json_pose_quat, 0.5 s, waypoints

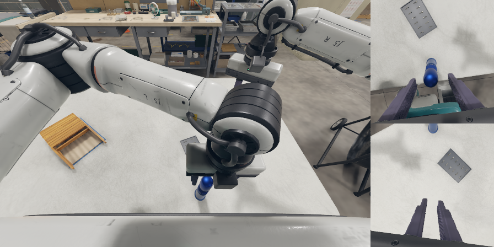R 474 -184 279, 0 0 -100, 56 83 0, 23. L 232 -66 236, 0 0 -100, -2 -100 0, 72. Base. Head 0 52. Camera 145 0 599, 62 0 -79, 0 -100 0
{"right": {"position": [0.474, -0.184, 0.279], "rotation": [0.001, 0.295, 0.956, 0.000], "gripper": 0.023}, "left": {"position": [0.232, -0.066, 0.236], "rotation": [0.000, -1.000, 0.008, 0.002], "gripper": 0.072}, "base": [0.000, 0.000, 0.000], "head": [0.001, 0.907]}

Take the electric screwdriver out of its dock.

{"left": {"position": [0.231, -0.062, 0.135], "gripper": 0.058}, "head": [0.003, 0.909]}
